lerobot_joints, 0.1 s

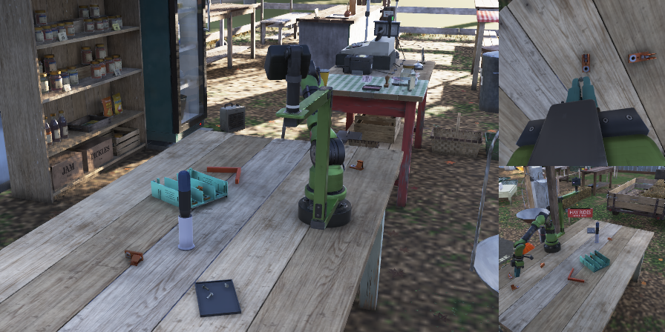R joints 54 44 -29 74 -4 63 14, 143 -545 121, -10 -26 -96, -93 36 0, 8. Camera -346 1702 771, 32 -89 -33, -94 -34 1
{"j1.pos": 54.0, "j2.pos": 43.8, "j3.pos": -29.1, "j4.pos": 73.7, "j5.pos": -4.3, "j6.pos": 62.7, "j7.pos": 14.2, "grip.pos": 9}

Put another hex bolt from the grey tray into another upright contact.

{"j1.pos": 53.2, "j2.pos": 47.7, "j3.pos": -30.7, "j4.pos": 74.8, "j5.pos": -1.9, "j6.pos": 57.3, "j7.pos": 21.5, "grip.pos": 0}
